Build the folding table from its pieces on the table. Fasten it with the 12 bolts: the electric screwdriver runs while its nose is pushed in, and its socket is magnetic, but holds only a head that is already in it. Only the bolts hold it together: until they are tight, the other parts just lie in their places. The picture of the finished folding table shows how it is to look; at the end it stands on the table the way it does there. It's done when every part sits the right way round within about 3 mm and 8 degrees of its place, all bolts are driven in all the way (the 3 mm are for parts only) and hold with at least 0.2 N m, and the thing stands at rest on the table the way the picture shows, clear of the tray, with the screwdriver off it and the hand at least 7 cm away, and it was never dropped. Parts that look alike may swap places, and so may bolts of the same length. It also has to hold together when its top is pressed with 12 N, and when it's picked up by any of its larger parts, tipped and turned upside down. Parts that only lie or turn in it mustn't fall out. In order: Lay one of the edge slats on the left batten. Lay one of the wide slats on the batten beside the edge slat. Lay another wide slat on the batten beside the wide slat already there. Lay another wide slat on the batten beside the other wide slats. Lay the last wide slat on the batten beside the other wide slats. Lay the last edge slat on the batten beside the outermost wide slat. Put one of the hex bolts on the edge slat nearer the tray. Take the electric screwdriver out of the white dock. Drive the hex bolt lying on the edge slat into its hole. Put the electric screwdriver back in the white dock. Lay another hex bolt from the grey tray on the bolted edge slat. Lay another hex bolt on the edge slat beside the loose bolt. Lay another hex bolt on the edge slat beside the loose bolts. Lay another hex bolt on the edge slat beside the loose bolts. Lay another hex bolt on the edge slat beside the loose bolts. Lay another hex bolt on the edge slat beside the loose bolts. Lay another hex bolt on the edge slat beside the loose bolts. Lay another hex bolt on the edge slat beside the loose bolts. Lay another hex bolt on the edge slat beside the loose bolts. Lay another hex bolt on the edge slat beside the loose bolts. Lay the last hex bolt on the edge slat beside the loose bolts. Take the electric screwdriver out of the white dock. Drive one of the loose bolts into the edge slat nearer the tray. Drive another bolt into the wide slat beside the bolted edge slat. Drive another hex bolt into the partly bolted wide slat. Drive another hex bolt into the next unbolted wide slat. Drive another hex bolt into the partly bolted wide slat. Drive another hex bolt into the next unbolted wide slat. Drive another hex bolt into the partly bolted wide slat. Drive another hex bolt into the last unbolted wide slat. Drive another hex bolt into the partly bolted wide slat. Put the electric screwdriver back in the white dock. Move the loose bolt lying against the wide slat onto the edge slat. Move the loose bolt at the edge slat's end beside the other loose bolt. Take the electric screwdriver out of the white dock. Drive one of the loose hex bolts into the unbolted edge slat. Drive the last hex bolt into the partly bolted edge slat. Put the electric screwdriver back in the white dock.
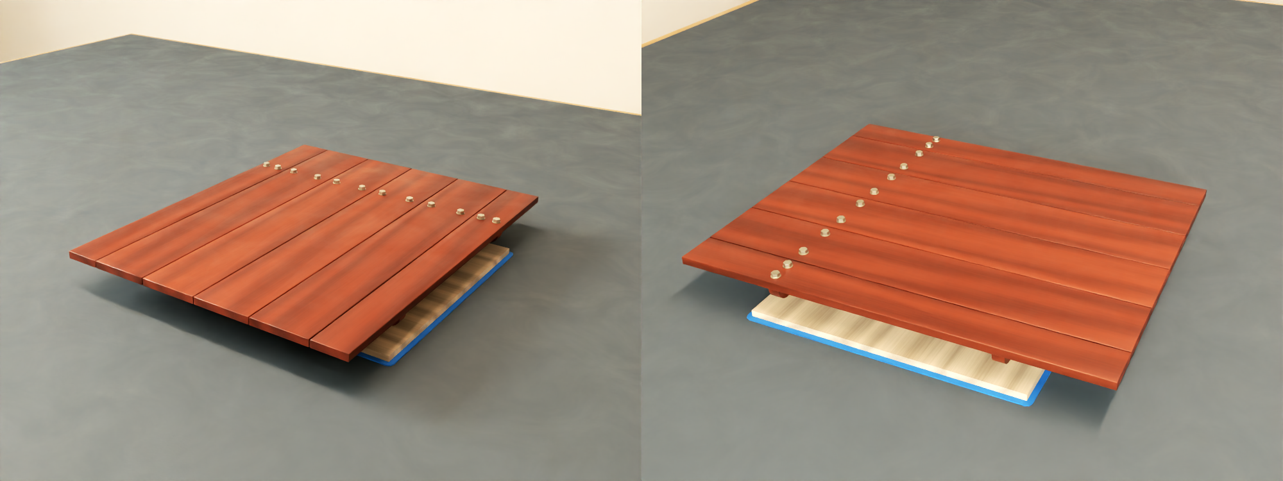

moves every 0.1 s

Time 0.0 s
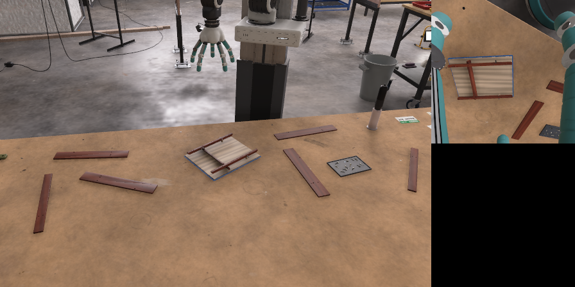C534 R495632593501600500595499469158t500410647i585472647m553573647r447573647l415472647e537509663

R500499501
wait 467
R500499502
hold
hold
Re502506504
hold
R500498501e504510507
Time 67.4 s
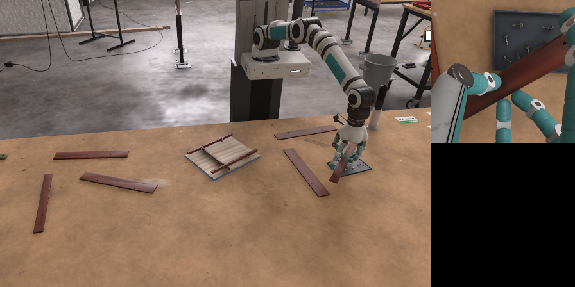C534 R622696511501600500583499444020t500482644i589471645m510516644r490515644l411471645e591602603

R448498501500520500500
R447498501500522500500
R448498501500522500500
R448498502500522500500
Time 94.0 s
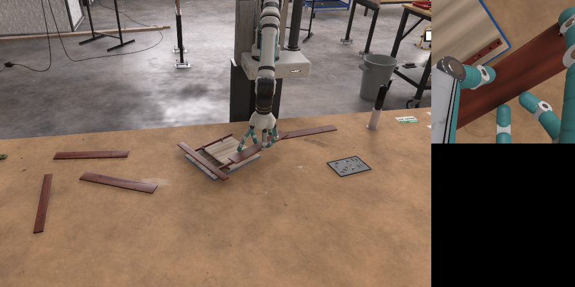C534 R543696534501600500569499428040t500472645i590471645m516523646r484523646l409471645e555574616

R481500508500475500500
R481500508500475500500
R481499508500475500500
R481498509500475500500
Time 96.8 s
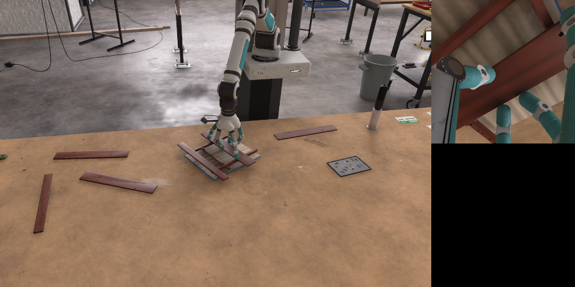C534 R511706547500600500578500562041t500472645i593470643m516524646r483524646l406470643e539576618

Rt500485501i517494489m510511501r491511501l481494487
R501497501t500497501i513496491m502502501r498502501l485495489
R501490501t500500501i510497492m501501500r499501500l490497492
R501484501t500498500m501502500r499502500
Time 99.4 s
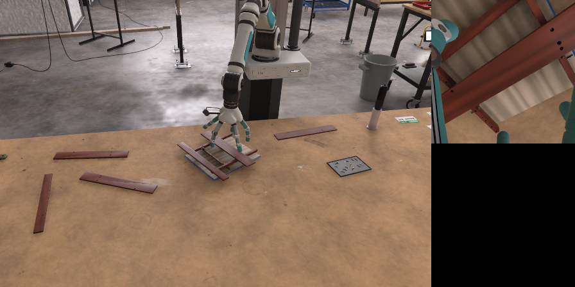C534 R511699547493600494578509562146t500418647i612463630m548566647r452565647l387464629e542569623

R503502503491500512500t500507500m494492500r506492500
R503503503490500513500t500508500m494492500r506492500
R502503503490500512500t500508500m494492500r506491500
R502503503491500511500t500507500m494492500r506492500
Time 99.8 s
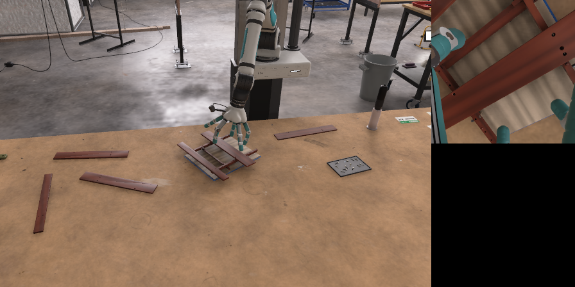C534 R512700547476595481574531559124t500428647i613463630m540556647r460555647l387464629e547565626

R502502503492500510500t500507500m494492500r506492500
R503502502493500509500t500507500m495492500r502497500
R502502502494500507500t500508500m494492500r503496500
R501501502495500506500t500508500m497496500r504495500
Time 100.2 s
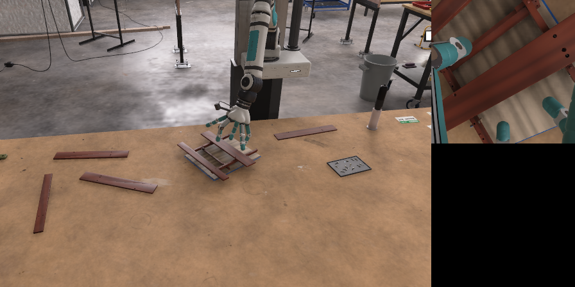C534 R512701548464589471569546556104t500437647i613463630m534546647r464549647l387464629e550565626

Rt500508500m497496500r506492500
Rt500508500m498496500r503496500
R500499500499500501500t500504500r502496500
Rt500505500m497496500r503496500
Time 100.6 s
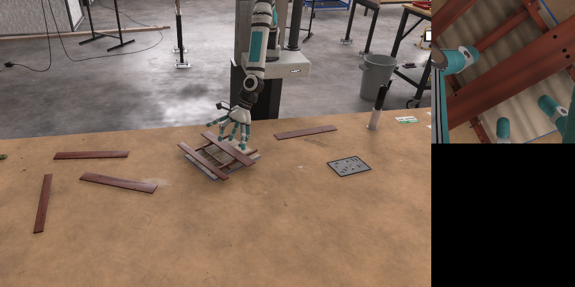C534 R513701548461587469568550554089t500446647i613463630m531542647r469543647l387464629e551564626

Rt500505500m496496500r503496500
R499499501t500505499m496496499r503496499
Rt500506499m497496499r503496499
Rt500503499r502498499
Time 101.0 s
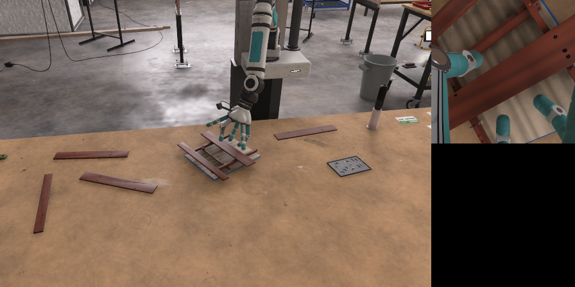C534 R513701548461587469567550554077t500452646i613463630m527537647r473538646l387464629e551564626

Rt500506499i498501502m497496499r503496499l502500502
Rt500508499i495502505m495493499r505493499l506501505
Rt500501501i501500499m500500501r500500501l500500499
Rt500501497i502499498m500500497r501499497
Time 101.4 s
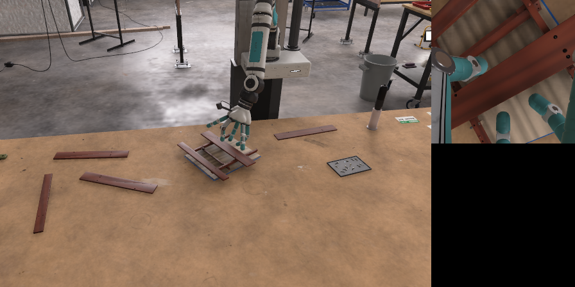C534 R513701548461587469567550554065t500459646i610465632m523533646r476533646l391464633e551564626

Rt500502494m499499494r501498494
Rt500504494r502497494l498499498
Rt500502500m499499500r501499500
Rt500506499i497501502m498496499r503496499l501500502
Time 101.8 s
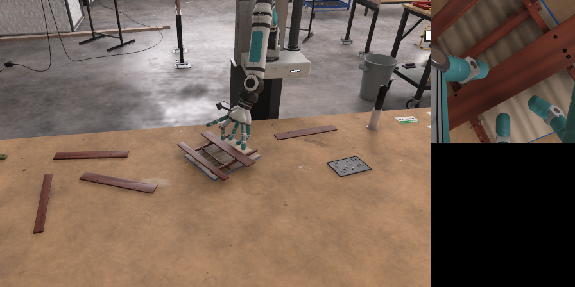C534 R513701548461587469567550554061t500462640i613463629m523532641r477531641l387463629e551564626

Rt500508497i494502506m496494498r504494498l504501504
Ri494502505m496495497r504495497l506502505
Ri494502505m498497498l506502505
Rt500501499i494502505r501499499l506502505
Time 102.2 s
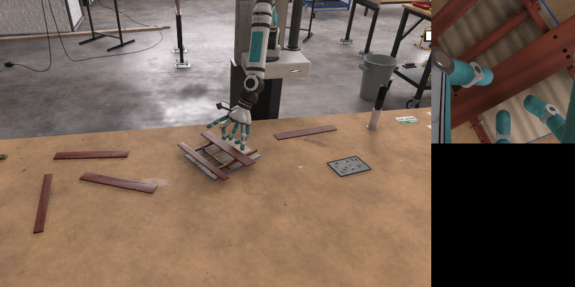C534 R513701548461587469567550554047t500469638i606466635m519526639r481526639l393465634e551564626

Rt500501499i494502505m499499499r500499499l506502505
Rt500501498i494502504m499499498r501499498l506502504
Rt500501498m499499498r501499498l506502504
Rt500501497m499499497r501499497l506502504
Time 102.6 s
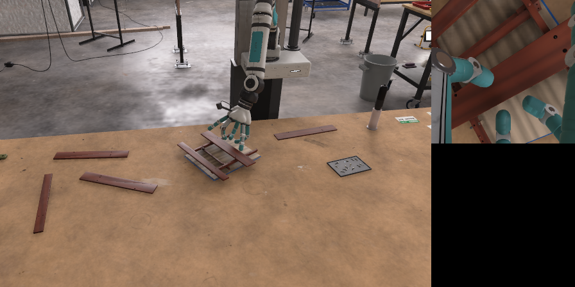C534 R513701548461587469567550554044t500470636i599468641m518525637r482525637l400467639e551564626

Rt500501498i496501503m499499497r501499497l507502504
Rt500501498i495502503r501499497l507502504
Rt500497500i515495488m501502498r498502498l484495488
Rt500498499m500500498r500500498
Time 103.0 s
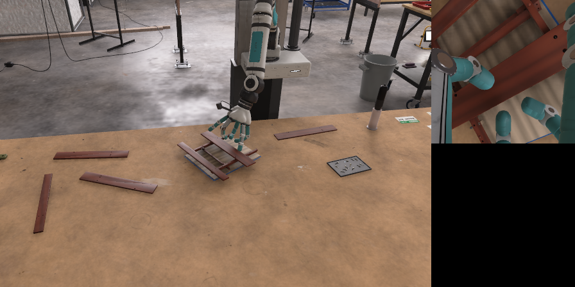C534 R513701548461587469567550554042t500471633i599468641m517524634r483524633l403468641e551564626

Rt500501500i511496491m499499499r500499500l488496491
Rt500502500i505498495m500499500r500499500l494498495
Rt500501500
hold
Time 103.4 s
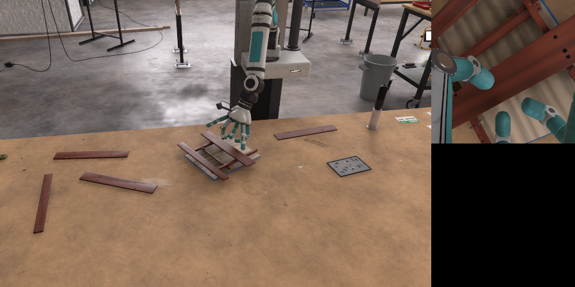C534 R513701548461587469567550554042t500471633i612463630m517523633r483523633l388463630e551564626

Ri501500499
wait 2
R500501501
R500508501
R500515501
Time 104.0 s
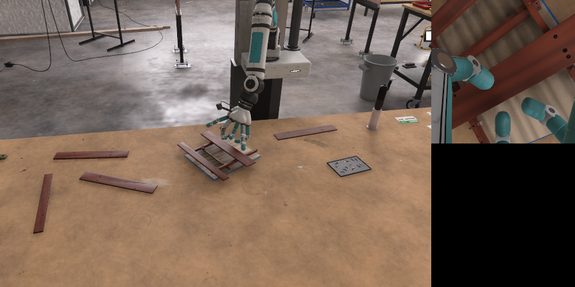C534 R513703548461587469567550554042t500471633i613463629m517523633r483523633l387463629e550565625

R500519501
R499519501
R498516499
R496512497
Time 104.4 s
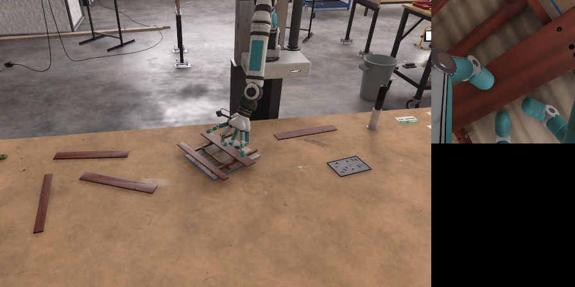C534 R512711548461587469567550554042t500471633i613463629m517523633r483523633l387463629e549570620

R493506496
R491501495
R491500495
R492498495
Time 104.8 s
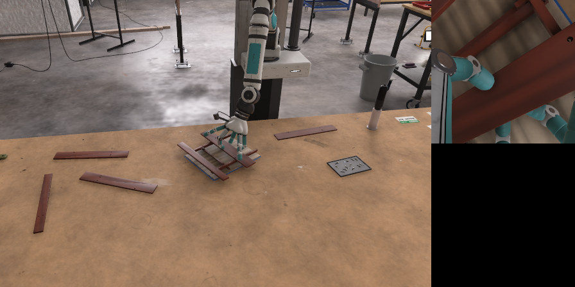C534 R509712546461587469567550554042t500471632i613463629m517523633r483523633l387463629e547572618

R495494497
R498490498
R499489499
R498489499
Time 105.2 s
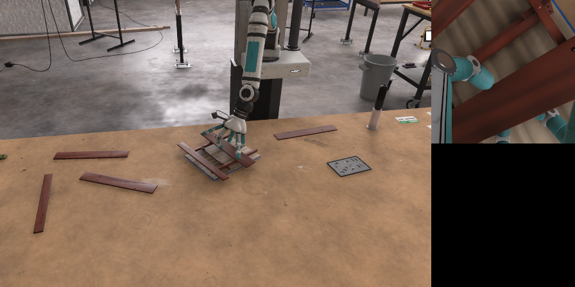C534 R508709544461587469567550554042t500471633i613463629m517523633r483523633l387463629e547571620

R497490498
R496491498
hold
R499497500
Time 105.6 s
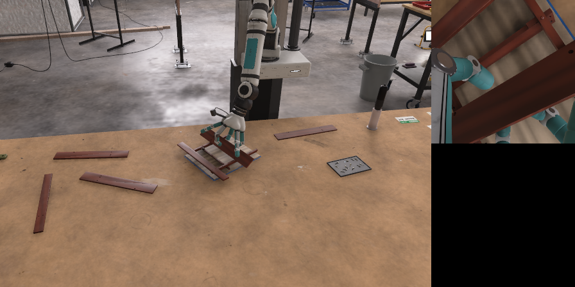C534 R507706543461587469567550554042t500471633i613463629m517523633r483523633l387463629e547570621

hold
hold
hold
Rt500503500m498497500r502498500
R501499501t500506500m497496500r503496500
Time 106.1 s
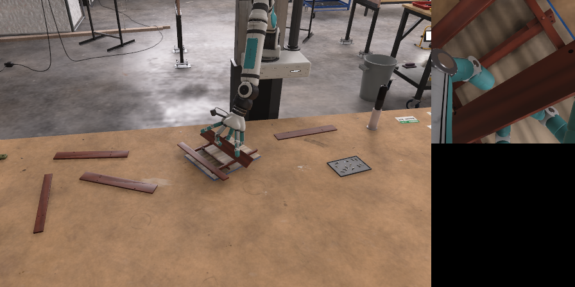C534 R507706543461587469567550554039t500473633i613463629m516522633r483522633l387463629e547570621

R501499502m497495500r503496500
Rt500505500m496495500r503496500
R501499502t500504500m496495500r503496500
R501498502t500504500m496495499r503496500
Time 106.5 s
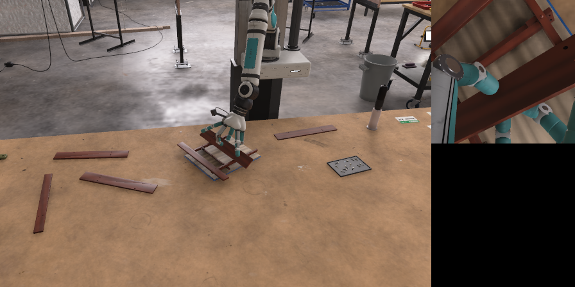C534 R507706543461587469567550554026t500479633i613463629m512517634r487518633l387463629e547570621

R501498502t500504500m496495499r503496500
R501498502t500505500m496495499r503496500
R501499502t500505500m497495500r503496500
R501499502t500505500m497495500r503496500
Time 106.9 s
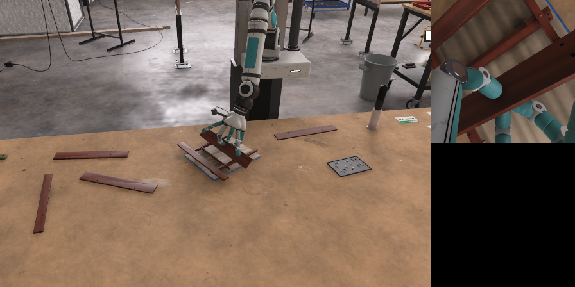C534 R508706544461587469567550554014t500485633i613463629m508511633r490513633l387463629e547569622

Rt500505500m497495500r504495500
Rt500505500m496495499r504495499
R500499501t500505500m496495500r504495500
Rt500500499m499500498r504495499
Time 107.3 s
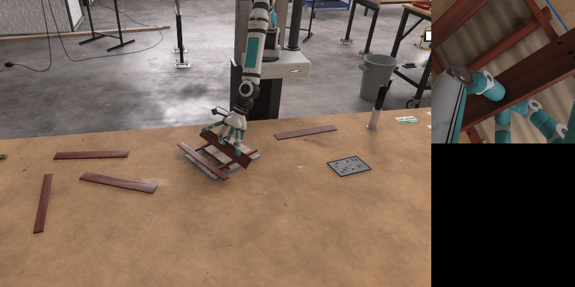C534 R508705544461587469567550554005t500489634i613463629m506508635r493509635l387463629e548569622

Rt500502498m498498497r502498498
Rt500505496i497501503m497496496r503497496l502501502
Rt500507495i495502505m495495495r503496494l505502505
Ri494502505m495494495l507502506
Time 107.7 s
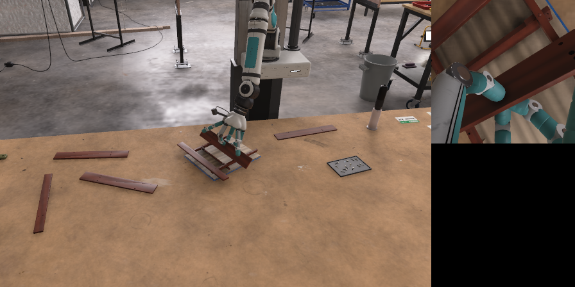C534 R508706544461587469567550554005t500489633i609465632m506508633r493508633l390464632e548569622

Ri494502505r504496495l507502506
Ri494502505m496495496l506502505
R500498501i494502505l506502505
R500492501i494502504
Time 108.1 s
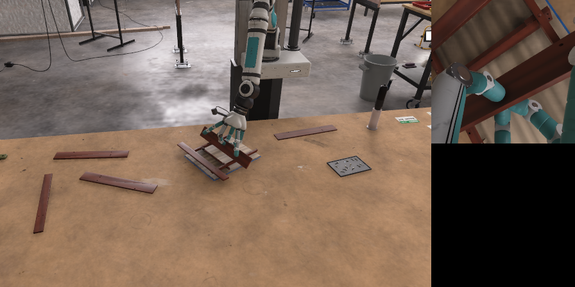C534 R508705544461587469567550554004t500489633i602467638m506508633r493508633l398467638e548569622

R500485501500502499500i494502504l503501502
R500482500499507495500i495502503
R499484499497514491500i494502503l501501501
R498489500497520488500l503501502
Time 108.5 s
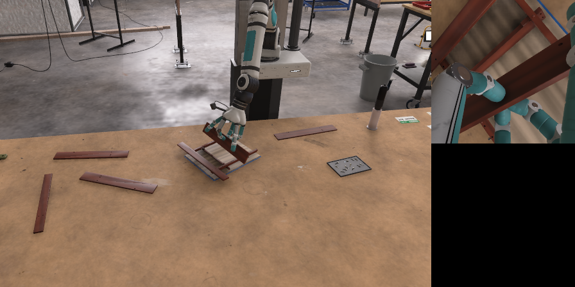C534 R508699544465589472579545542004t500490633i595469642m506508633r493508633l400468640e548566625

R499492500497525486500i495501503l502501501
R499493500497527485500i495501502
R499494500497528485500l501500501
R499495501498528485500l503501502
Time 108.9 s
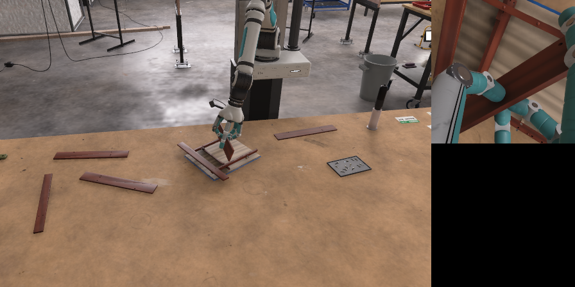C534 R507697544475595480596527505004t500490633i589471645m506508633r493508633l402468641e546566626

R499494501499528486500l503501501
R498494501500529487500l499500499
R498494500501529488500l501500500
R499494500502529489500l504501502
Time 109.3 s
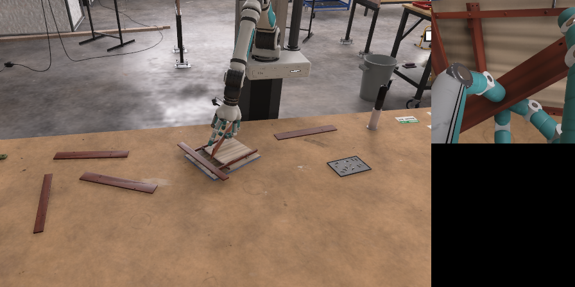C534 R507695544487598489593509464004t500490633i589471645m506508633r493508633l405469642e543567625

R499493500503529490500l504501502
R499494500503530491500l504501502
R499495500503530492500l503501501
R500496500501530495500
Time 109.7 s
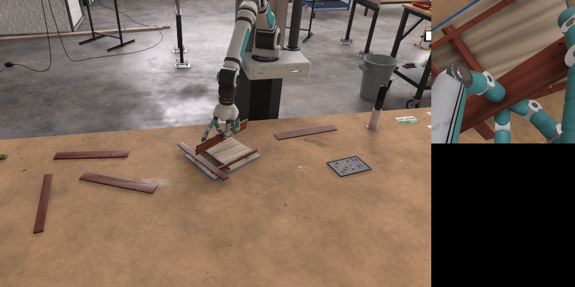C534 R507693544496600497569500428004t500490633i589471645m506508633r493508633l410471645e540570623

R500499500498531498500l502501501
R500502501495531502500
R500503501493530504500
R501504501492529505500
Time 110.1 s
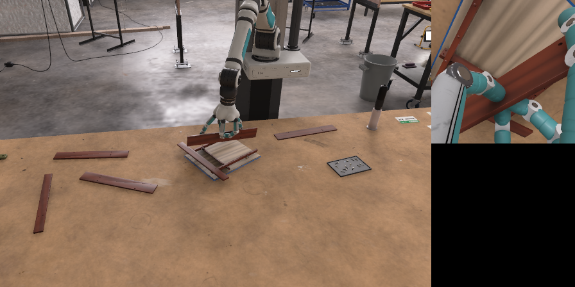C534 R507694543491599492530495405004t500490633i589471645m506508633r493508633l411471645e541569623

R501504501490529505500
R501504501489529504500
R501504502489529504500
R501505502488529503500
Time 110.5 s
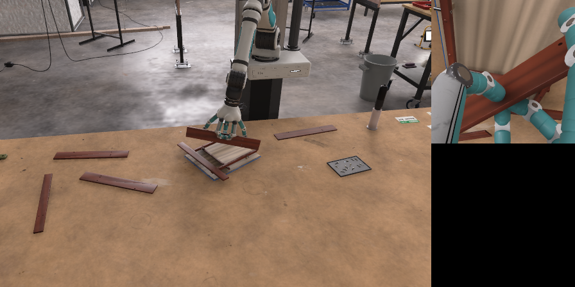C534 R507696543480597483489481402004t500490633i589471645m506508633r493508633l411471645e544567625

R501505501487528502500
R501504501487526501500
R501503502488524501500
R500503502488522501500
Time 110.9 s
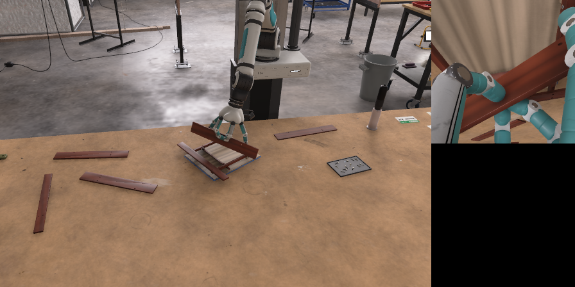C534 R507698543470592476455464418004t500490633i589471645m506508633r493508633l411471645e546566625

R500503501488520500500
R500503501488519500500
R500504501490517500500
R501505501491515499500
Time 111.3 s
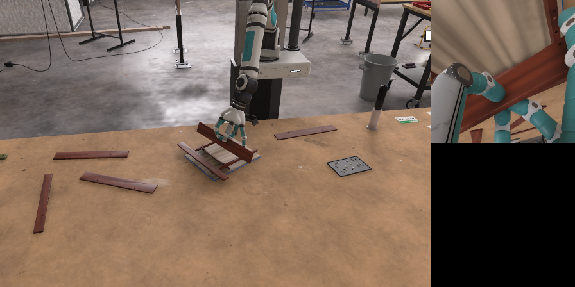C534 R507700543463588470436453439004t500490633i589471645m506508633r493508633l411471645e547566625

R501507501493510499500
R500509501496505500500
R499511500
R499510500
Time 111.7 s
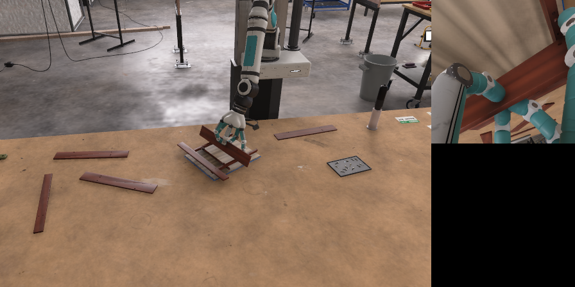C534 R507704543462587468432450446004t500490632i589471645m506508633r493508633l411471645e547568622

R500507501
Rt500505497
hold
Rt500504498m497494496
hold
Rr503496496
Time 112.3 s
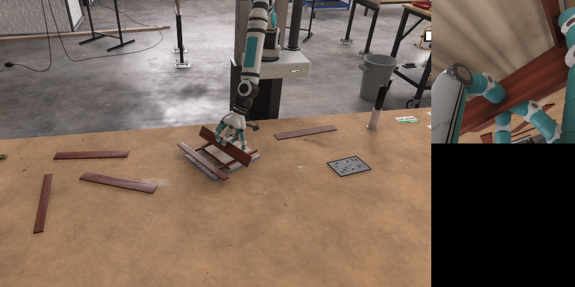C534 R507705543462587468432450446004t500490631i589471645m505509633r493509633l411472645e547569622

Rt500502499m499497498r502498498
Rt500499500m500500501r500500501
Rm500501500r500501500
Rt500499500m500501500r500501500
Rt500499500m501501499r500501499
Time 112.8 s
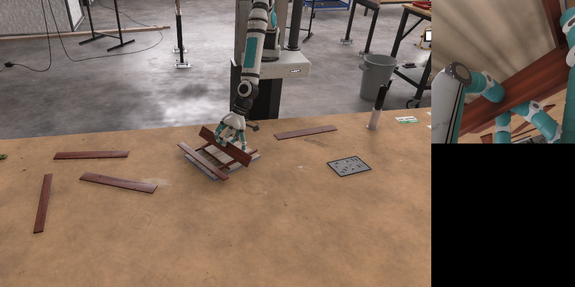C534 R507706543462587468432450446008t500489632i590472644m506510634r492510634l410472645e547569621

Rt500498500i501499500m501502499r499502499l499499500
Rt500494500i504498498m503505499r497504499l495498497
Rt500491501i510495494m505507500r496507500l491496495
Rt500489501i511495493m507508500r494508500l484494489
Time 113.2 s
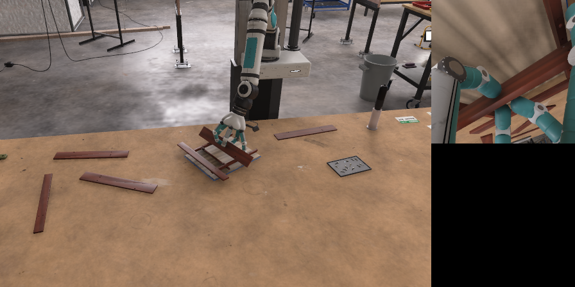C534 R507706543462587468432451446021t500481632i597468641m510515632r489515633l403469641e547569621

Rt500489500i516494488m507509500r494509500
Rt500489500i513496491m507509500r494509500l489496491
Rt500493500i508498494l493498494
Ri504499497l495498496
